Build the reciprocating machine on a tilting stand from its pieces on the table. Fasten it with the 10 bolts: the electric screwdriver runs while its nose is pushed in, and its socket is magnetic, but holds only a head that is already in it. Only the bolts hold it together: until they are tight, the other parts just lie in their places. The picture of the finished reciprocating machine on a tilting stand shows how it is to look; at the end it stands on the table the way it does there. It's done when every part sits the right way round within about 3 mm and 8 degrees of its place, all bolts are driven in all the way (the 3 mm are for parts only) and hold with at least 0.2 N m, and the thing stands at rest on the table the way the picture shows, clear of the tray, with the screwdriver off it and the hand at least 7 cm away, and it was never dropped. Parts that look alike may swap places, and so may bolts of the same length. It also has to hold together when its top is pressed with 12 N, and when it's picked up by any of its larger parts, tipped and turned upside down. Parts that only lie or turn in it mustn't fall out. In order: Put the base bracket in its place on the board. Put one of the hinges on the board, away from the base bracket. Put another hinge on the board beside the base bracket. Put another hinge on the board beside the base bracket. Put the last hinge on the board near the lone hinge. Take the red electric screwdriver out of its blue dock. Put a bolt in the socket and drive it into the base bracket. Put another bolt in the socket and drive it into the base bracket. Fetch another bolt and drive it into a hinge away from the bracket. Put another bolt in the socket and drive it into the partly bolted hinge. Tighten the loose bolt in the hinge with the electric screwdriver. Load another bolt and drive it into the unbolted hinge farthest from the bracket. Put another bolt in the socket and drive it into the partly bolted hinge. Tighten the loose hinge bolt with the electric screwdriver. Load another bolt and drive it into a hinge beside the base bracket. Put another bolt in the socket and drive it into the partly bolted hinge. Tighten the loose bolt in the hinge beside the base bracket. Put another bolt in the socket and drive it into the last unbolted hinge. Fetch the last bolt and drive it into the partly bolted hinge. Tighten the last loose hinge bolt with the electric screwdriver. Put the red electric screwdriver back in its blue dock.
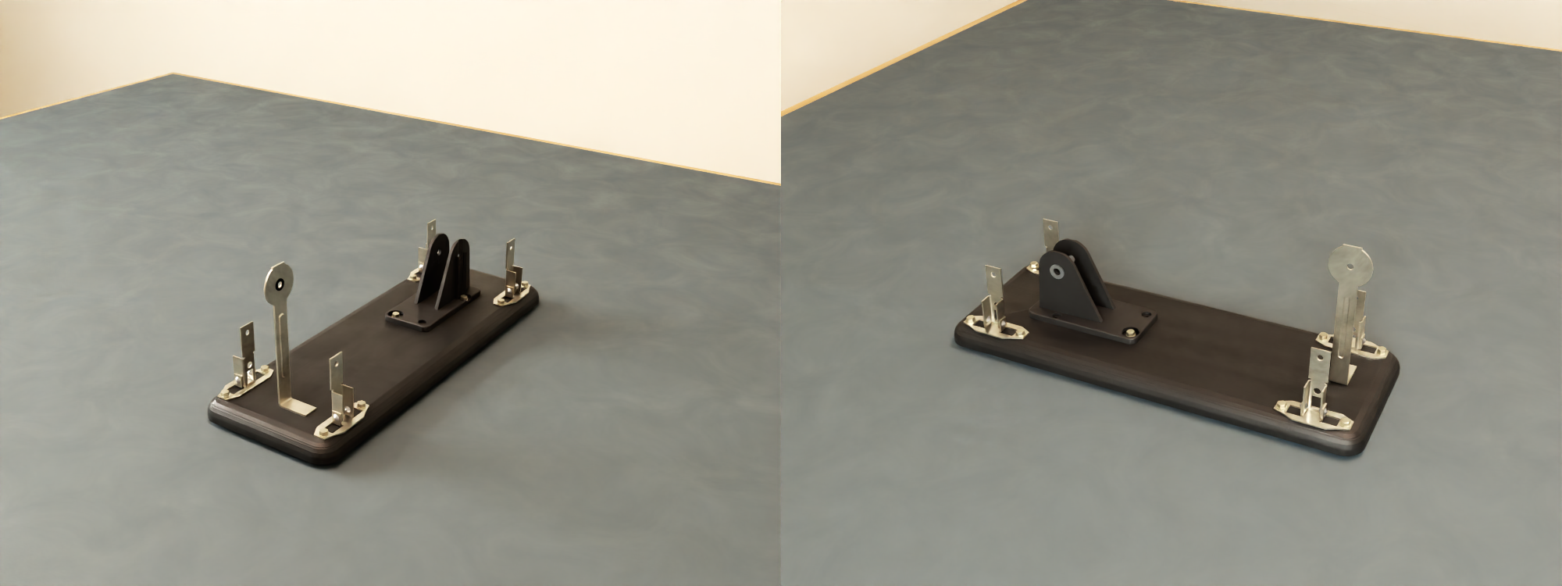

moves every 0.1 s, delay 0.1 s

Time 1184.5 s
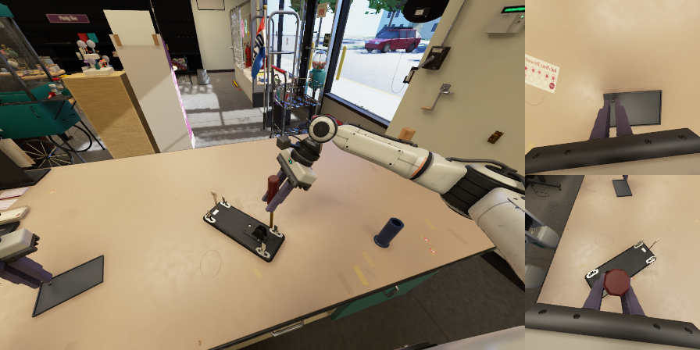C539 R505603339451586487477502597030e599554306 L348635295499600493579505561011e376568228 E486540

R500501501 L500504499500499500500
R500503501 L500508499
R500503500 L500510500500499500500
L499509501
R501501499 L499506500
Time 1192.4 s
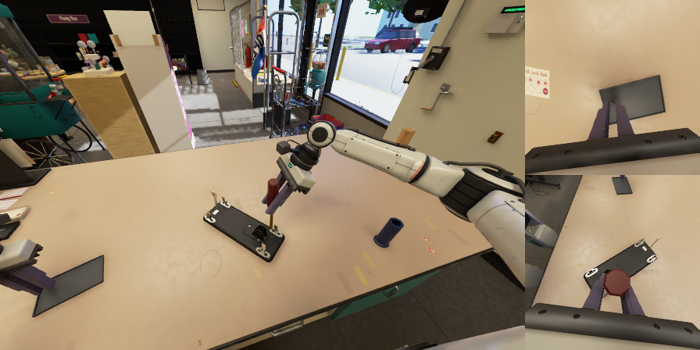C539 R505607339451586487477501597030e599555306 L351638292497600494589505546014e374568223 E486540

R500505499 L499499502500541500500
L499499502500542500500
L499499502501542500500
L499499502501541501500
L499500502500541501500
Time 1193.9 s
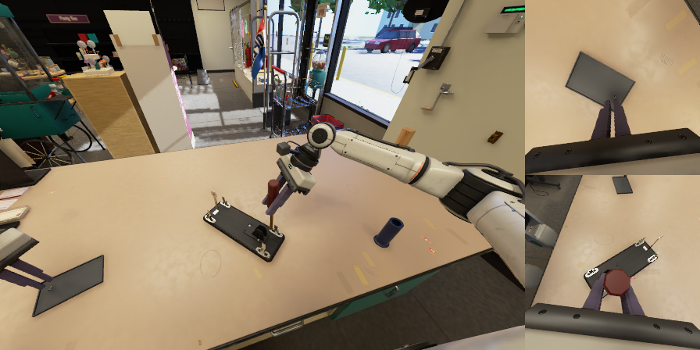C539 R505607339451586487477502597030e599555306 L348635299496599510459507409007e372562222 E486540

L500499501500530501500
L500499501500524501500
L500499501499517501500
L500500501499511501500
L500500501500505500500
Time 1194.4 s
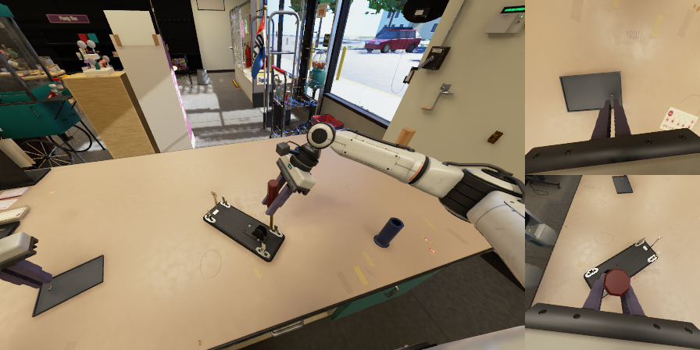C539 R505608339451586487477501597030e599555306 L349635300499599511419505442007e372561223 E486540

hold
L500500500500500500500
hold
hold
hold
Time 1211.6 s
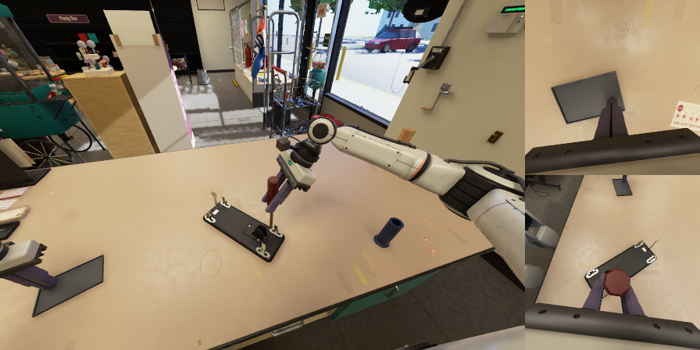C539 R504604339451586487477502597030e598554306 L349641300500599510411505454001e373563223 E486540

R500476500e500487503 L515478501501496495500
R500475499 L536486504501490488500
R500480500 L550496507501486484500
R501485500 L554500508501485482500
R501490500 L555499508501485482500
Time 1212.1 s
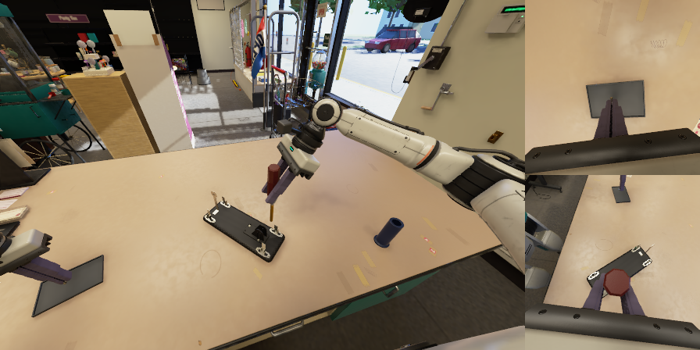C539 R504593339451586487477502597030e598549307 L366634302516598514423521440001e372562221 E486540

L557498509500485482500
R500499500 L556498510499485481500
L555499509498486481500
R500499500 L555498509498486481500
L555498509497486481500
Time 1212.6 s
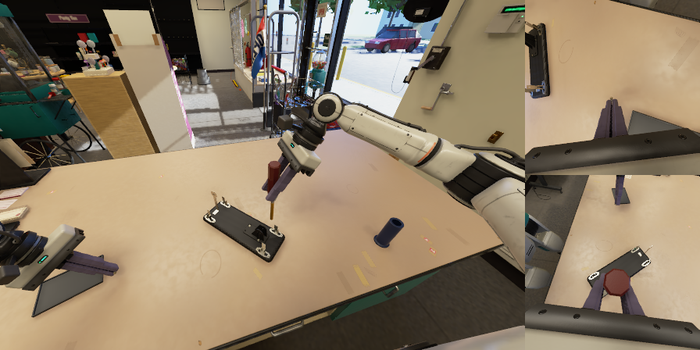C539 R505592339451586487477502597030e598549307 L397633307544588521454542421001e374567220 E486540

L554498509496487481500
L555498509495488481500
L554498509494489481500
L553498508493490481500
L552497507492490481500
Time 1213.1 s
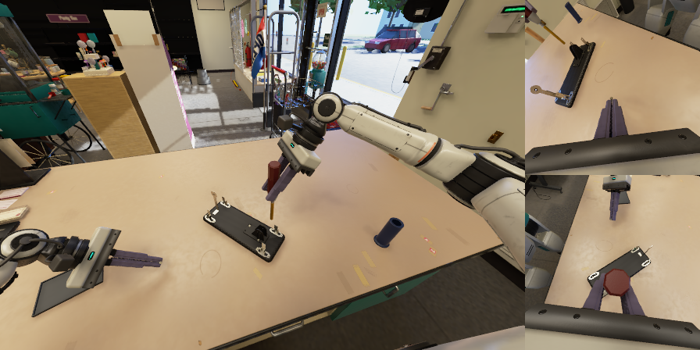C539 R505592339451586487477502597030e598549307 L425633312565572526488544411001e378575221 E486540

L552495508492491480500
L553494508491492480500
L552494508491492481500
L550495507491493481500
L548497506491494481500
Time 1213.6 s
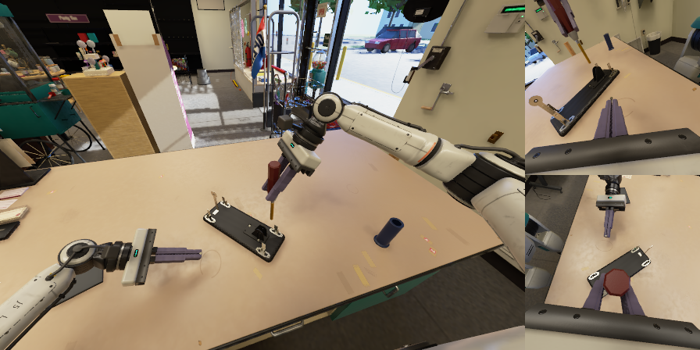C539 R504592339451586487477502597030e598549307 L457630316584545529519525405001e387587224 E486540

L543498505491495483500
L535498504493497486500
L527497504495498490500
L519498503496498493500
L511499502497498496500
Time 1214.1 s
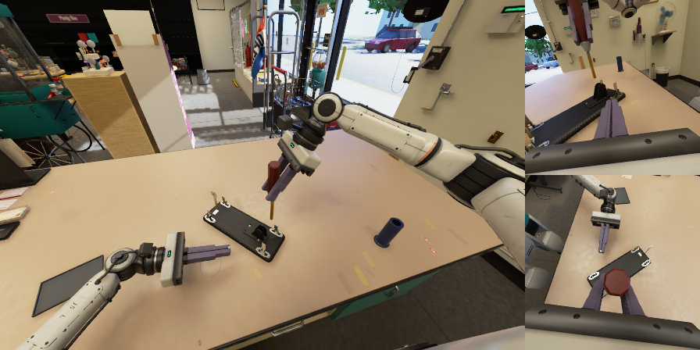C539 R504592339451586487477502597030e598549307 L478629319592525530530504405001e399597227 E486540

L504499501499499498500
hold
hold
L500500500
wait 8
R493497495
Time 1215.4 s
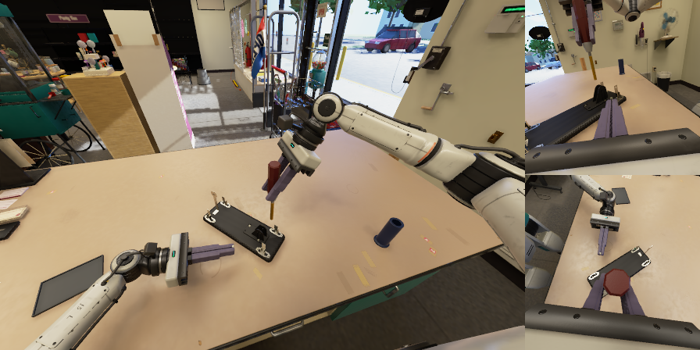C539 R505592339451586487477502597030e598549307 L480629319592523531531502405001e401599228 E486540

R483494488
R474492480
R468490474
R465489473
R464488473e477493510
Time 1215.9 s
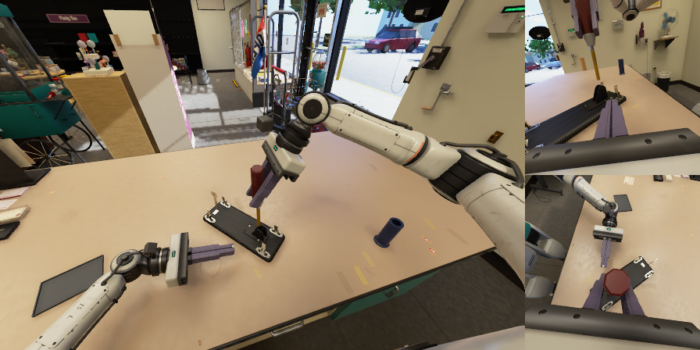C539 R492588329451586487477502597030e593548310 L480629319592523531531502405001e401599228 E486540

R466489474
R470491476
R478500481
R486509488
R494514494
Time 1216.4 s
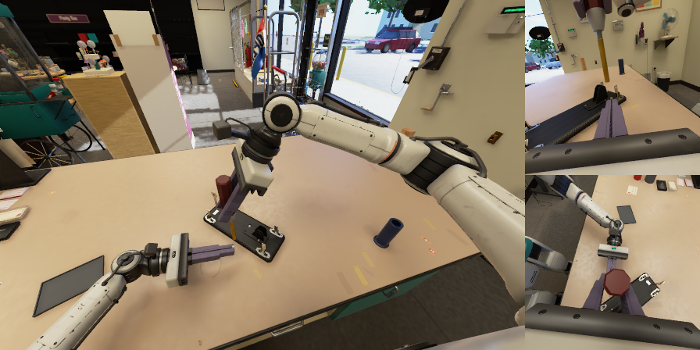C539 R476586317451586487477502597030e581547315 L480630319592523531531502405001e401599228 E486540

R499512498
R500507500
hold
R501500500
hold
hold
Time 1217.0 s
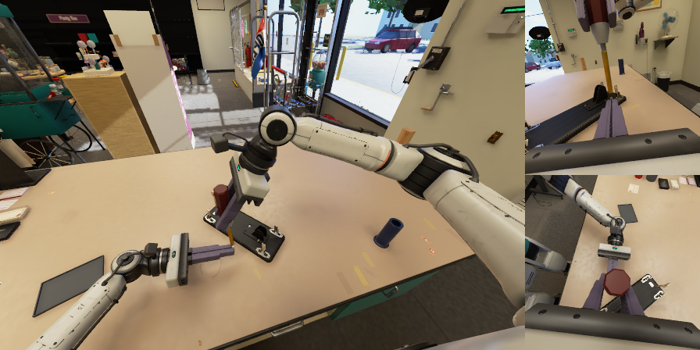C539 R475591316451586487477502597030e580550314 L480630319592523531531502405001e401599228 E486540

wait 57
L500499500500500500508
L500496500
L500494499
L500494499
L500496500
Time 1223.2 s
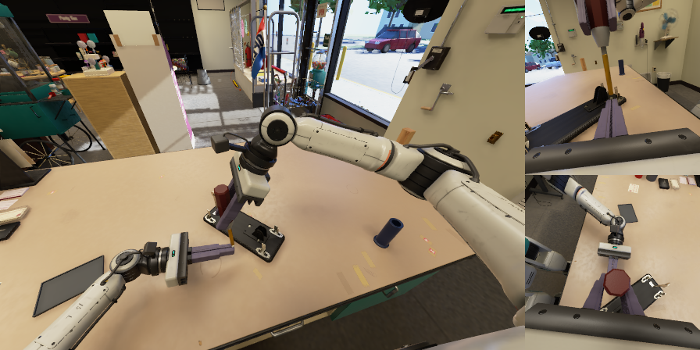C539 R475591316451586487477502597030e580550314 L480628319592523531531502405001e401598227 E486540

L500497500
L500498500
L500498500
L500498500
L500497500
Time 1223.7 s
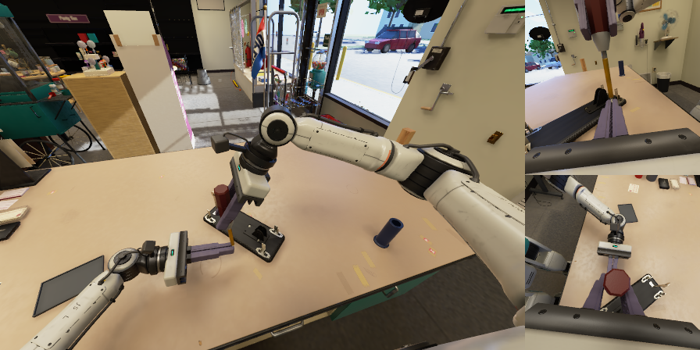C539 R475591316451586487477502597030e580550314 L480627319592523531531502405002e400598227 E486540

L500497500
L500496500
L500494500
L500493500
L500492500
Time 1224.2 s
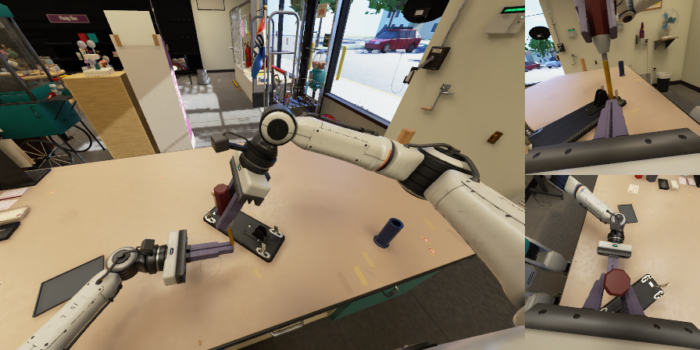C539 R475590316451586487477502597030e580549314 L480625319592524531531502405002e399597227 E486540

L500494500501500496500
L501495500502500494500
L501497500502500493500
L501497500502500493500
L501497500502500493500
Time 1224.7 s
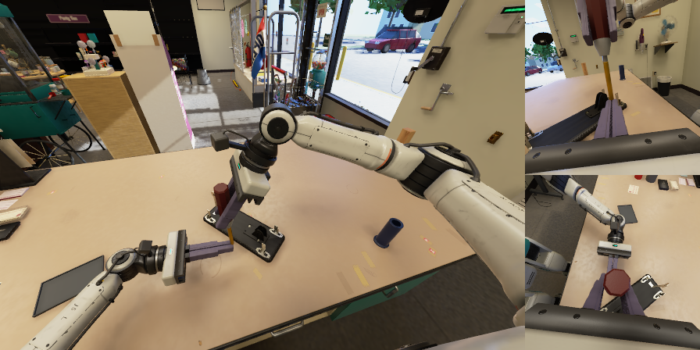C539 R475590316451586487477502597030e580549314 L480624319593519531532502405002e401599227 E486540

L501498500502500494500
hold
L501498500501500498508
L501499500500500499508
L501501500500500499500
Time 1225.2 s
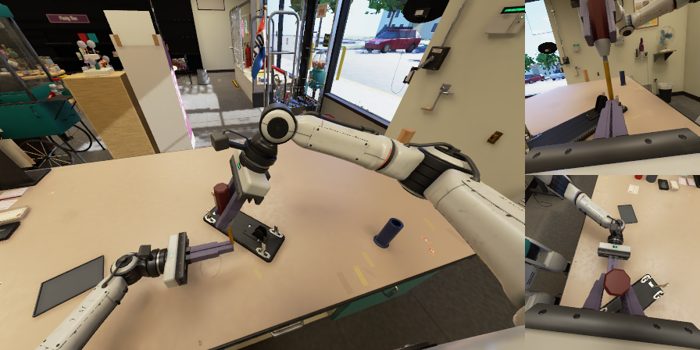C539 R475590316451586487477502597030e580549314 L480624319594510532532502405002e404601227 E486540

L500502500
L500502500
hold
hold
L500500499
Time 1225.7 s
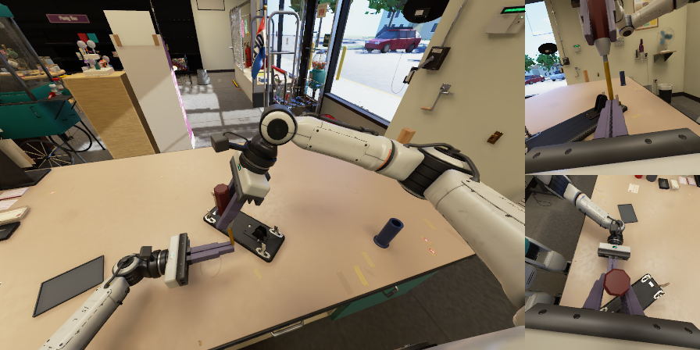C539 R475591316451586487477502597030e580549314 L481625319594510531532501405002e405601227 E486540

hold
L500500500
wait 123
L500500500500500500514
hold
hold
hold
hold
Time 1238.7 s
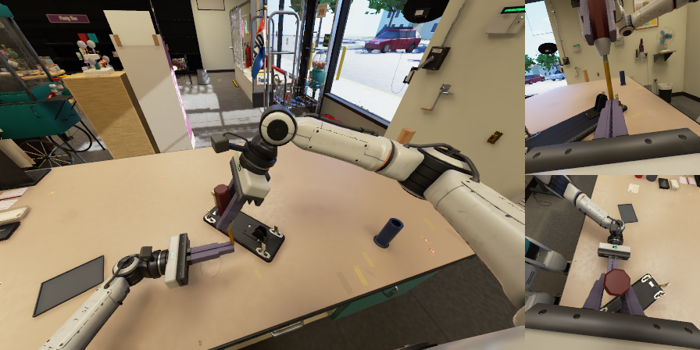C539 R475591316451586487477502597030e580550314 L481625319594510531532501405002e405601227 E486540

hold
R501493500 L496503498
R504484501 L487508496
R514483506 L476505493
R528493513 L468493490
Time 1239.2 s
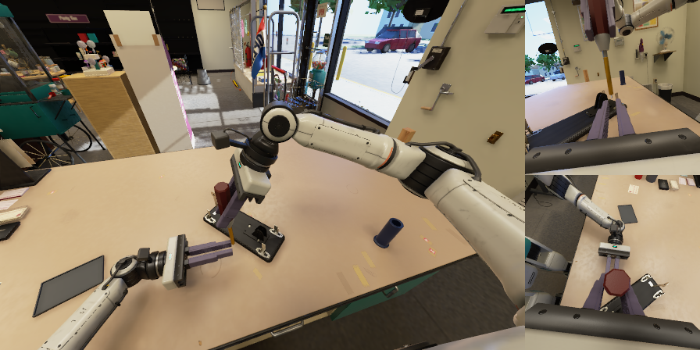C539 R475589316451586487477502597030e580548314 L479626319594510532532501405016e404601226 E486540

R538501517e533500489 L465484489
R542504519 L467481490
R542505520 L471482491
R542505520 L476486493
R541506519 L482489495
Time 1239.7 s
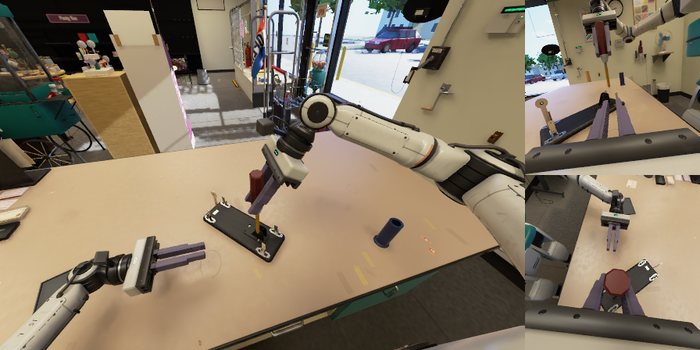C539 R496588325451586487477502597030e596548308 L460619313594510532532501405016e395595220 E486540

R538508519 L488493497
R529514514 L493496499
R516521507e511503492
R506524502
R501521500
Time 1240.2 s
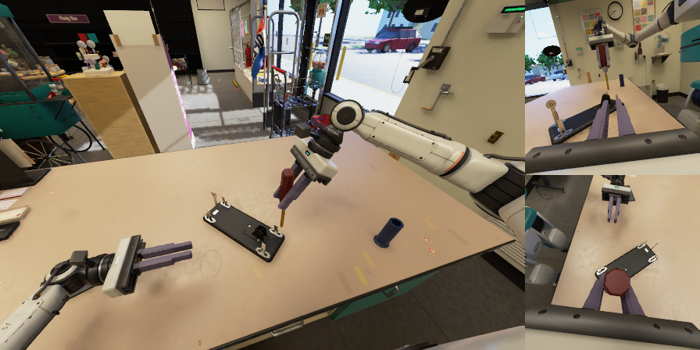C539 R513594333451586486477502597030e607550301 L454615312594510532532501405016e391593218 E486540

R500516499
R499511498
R499506499
hold
hold
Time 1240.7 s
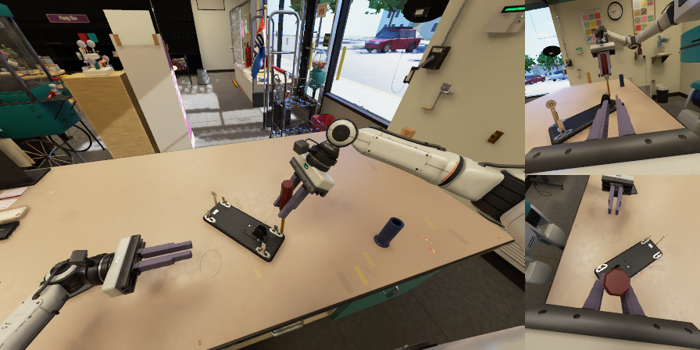C539 R513603333451586487477502597030e608552300 L454615312594510532532501405016e392593218 E486540

hold
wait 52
R501500500
R501502500
R501502501
R500502501
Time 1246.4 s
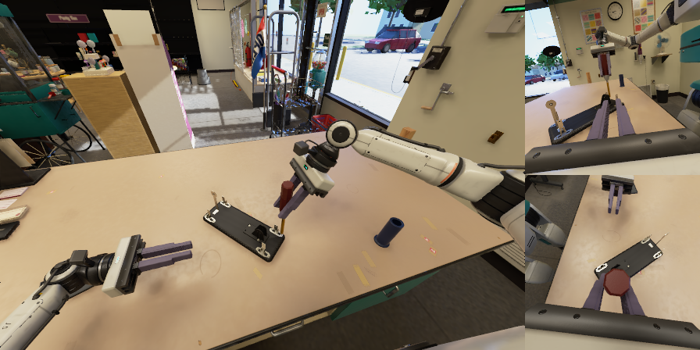C539 R514604333451586487477502597030e608552300 L454615312594510532532501405016e392593218 E486540

hold
R500501499
R500501499
R500501500
hold
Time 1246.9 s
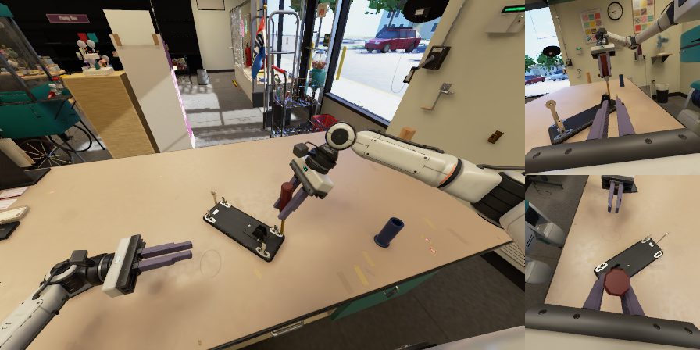C539 R513605333451586487477502597030e608553300 L454615312594510532532501405016e392593218 E486540

R499500499
hold
R500499499
hold
R501499500
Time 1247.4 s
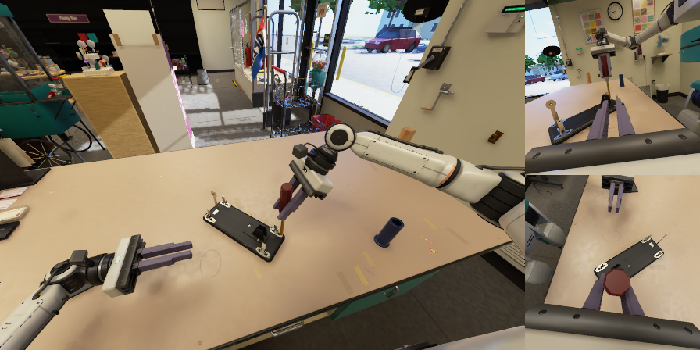C539 R513605333451586487477502597030e608553300 L454615312594510532532501405016e392593218 E486540

R501499501
hold
R500499500
R499500499
R500501500
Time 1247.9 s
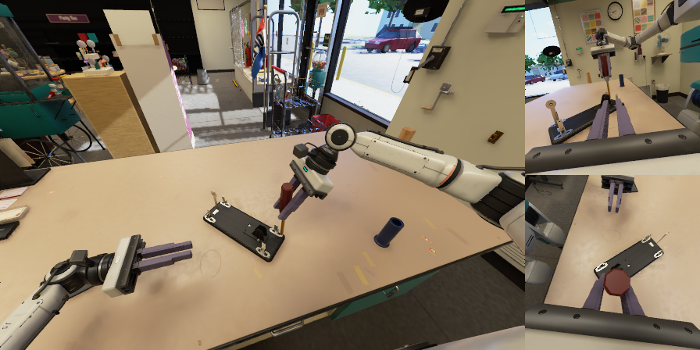C539 R513605333451586487477502597030e608553300 L454615312594510532532501405016e392593218 E486540

R500501500
R500501500
hold
R500500500
hold
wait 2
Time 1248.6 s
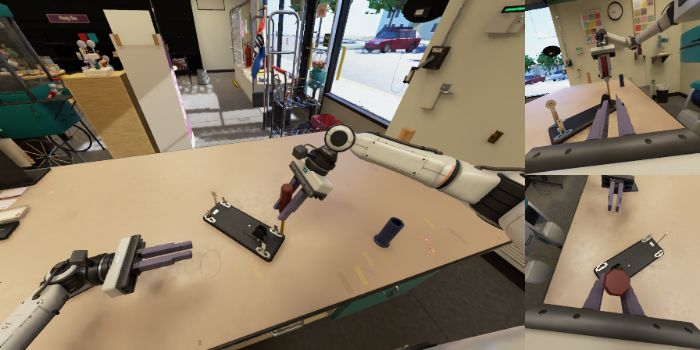C539 R513606333451586487477502597030e608553300 L454615312594510532532501405016e392593218 E486540

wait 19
R500501500
R500502500
R500503499
R500504499
R499504500
R499505500
R499505500
hold
